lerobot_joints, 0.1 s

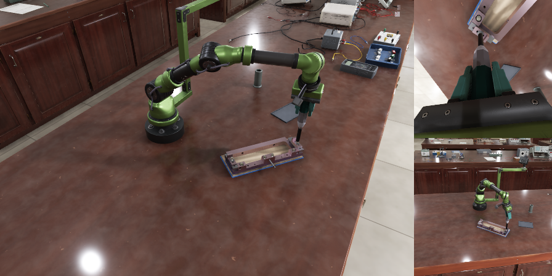R joints 4 48 35 52 -40 98 -107, 534 165 960, -3 28 -96, -99 -13 -1, 34. Camera 727 -774 1572, -42 65 -63, 85 53 -2
{"j1.pos": 4.1, "j2.pos": 48.3, "j3.pos": 34.5, "j4.pos": 51.6, "j5.pos": -39.6, "j6.pos": 97.8, "j7.pos": -107.0, "grip.pos": 36}

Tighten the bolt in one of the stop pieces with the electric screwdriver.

{"j1.pos": 4.3, "j2.pos": 48.7, "j3.pos": 34.5, "j4.pos": 52.5, "j5.pos": -39.4, "j6.pos": 96.5, "j7.pos": -106.4, "grip.pos": 0}
